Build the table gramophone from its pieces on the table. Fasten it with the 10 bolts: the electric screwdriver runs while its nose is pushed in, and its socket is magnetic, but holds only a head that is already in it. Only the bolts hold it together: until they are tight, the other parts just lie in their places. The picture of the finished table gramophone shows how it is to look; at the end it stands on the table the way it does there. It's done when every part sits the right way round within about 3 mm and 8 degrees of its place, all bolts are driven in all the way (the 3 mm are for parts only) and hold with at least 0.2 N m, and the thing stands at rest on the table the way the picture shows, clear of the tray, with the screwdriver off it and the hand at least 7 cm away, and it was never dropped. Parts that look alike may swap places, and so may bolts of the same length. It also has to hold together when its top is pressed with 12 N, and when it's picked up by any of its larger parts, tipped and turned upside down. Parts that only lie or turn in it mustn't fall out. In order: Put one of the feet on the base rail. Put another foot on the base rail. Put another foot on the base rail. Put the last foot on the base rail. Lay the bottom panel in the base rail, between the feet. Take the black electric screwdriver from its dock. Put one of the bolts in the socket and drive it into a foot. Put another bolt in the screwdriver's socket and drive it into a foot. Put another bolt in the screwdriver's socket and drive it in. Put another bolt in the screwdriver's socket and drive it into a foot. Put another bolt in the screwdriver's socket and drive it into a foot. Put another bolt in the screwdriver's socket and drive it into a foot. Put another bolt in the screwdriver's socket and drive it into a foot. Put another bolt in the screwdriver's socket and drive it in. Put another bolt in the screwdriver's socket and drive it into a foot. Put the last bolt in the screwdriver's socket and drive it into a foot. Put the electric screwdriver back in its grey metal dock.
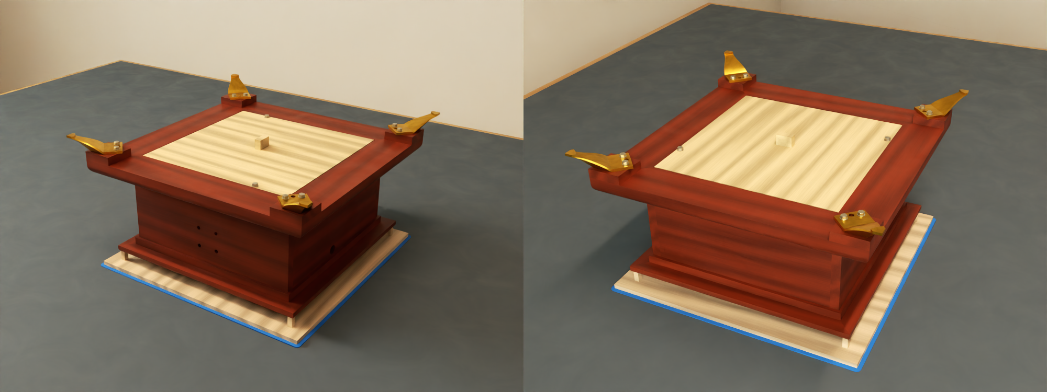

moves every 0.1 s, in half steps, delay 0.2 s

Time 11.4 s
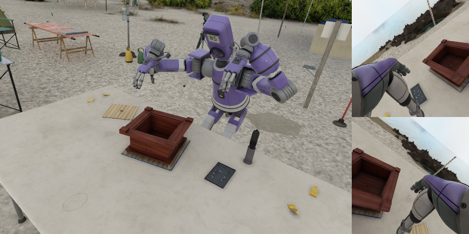C530 R472623554500600500438500421096t515488623i521606624m504606625r487607622e473620632 L573598503500600500562500578096t515512623i521394624m504394625r487393622e641600506

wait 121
Li499500500m500507500r500502500
Li497500500m500533494r500520501
Li495500500m501555473r501551487
Li495500500m502550457r502561457
Lm502526462r502540448
Lr502514464
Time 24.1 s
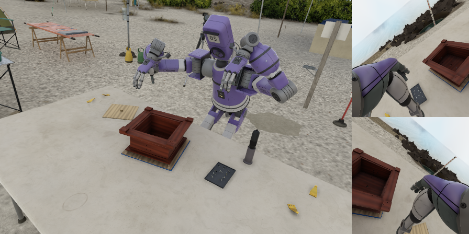C530 R472623554500600500438500421096t515488623i521606624m504606625r487607622e473620632 L573598503500600500562500578085t515512623i518395624m504430617r488420621e641600506

Lm500502493
Lm500500494r500500494
hold
hold
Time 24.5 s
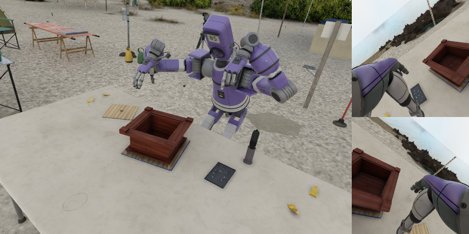C530 R472623554500600500438500421096t515488623i521606624m504606625r487607622e473620632 L573598503500600500562500578072t515512623i515395624m506456579r490461570e641600506

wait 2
L503502499t500497501i500509502
L514510492500494500500t500491502i500514502e525500505
L529522482500488500500t500489501i500516497e549498512
L548534472500480500500t500488500i500512492e571500520
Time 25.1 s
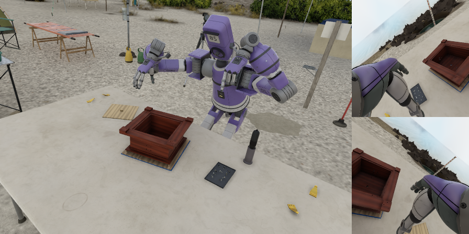C530 R472623554500600500438500421096t515488623i521606624m504606625r487607622e473620632 L573598503500600500562500578072t515512623i515395624m506456574r490460566e641600506

L562546464500474500500t500491497i500511485e585506528
L570552457500470500500t500491492i501510486
L571554456500470500500t500488484i501508491
L571554456498470499500t501490485i501503497
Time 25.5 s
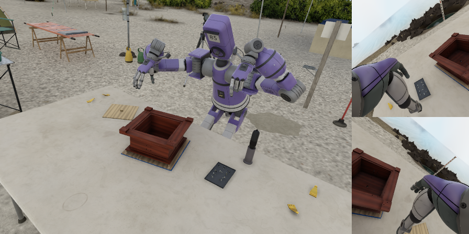C530 R472623554500600500438500421096t515488623i521606624m504606625r487607622e473620632 L581604498500600500553500585048t515498624i515416619m506456574r490460566e655601510

L572554454498468499500t500491491
L573554457498470499500t499495502i501508498m500500499r500500499
L572554458500470500500t500486501i503517494m500500497r500500497
L573556457500468500500t502479494i504521490m500500497
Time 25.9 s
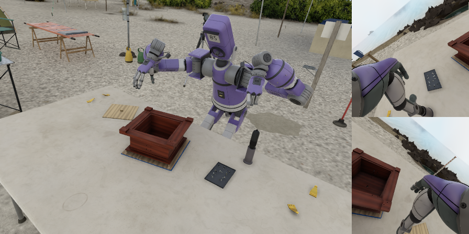C530 R472623554500600500438500421096t515488623i521606624m504606625r487607622e473620632 L598617487500600499529501596028t516484608i516425608m506456574r490460566e670607517

L570554457498470499500i502513494m500500497r500500497
L571556456498470499500t500510498i497485506m500500502r500500503
L570554457498470499500i497482507m500500502
L571558456498468499500i497485505m500500502e525510528
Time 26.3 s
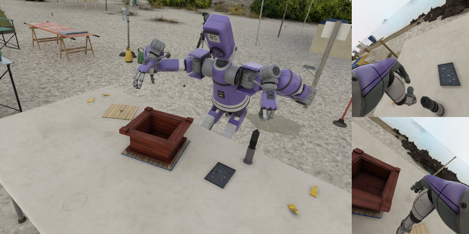C530 R472623554500600500438500421096t515488623i521606624m504606625r487607622e473620632 L614629478500600499506501600000t517464605i520445599m506456571r490460563e681611526

L570560455498468499500i499495501m500500502
L566562457498470499500
L567564460498470499500
L569568459498470499500
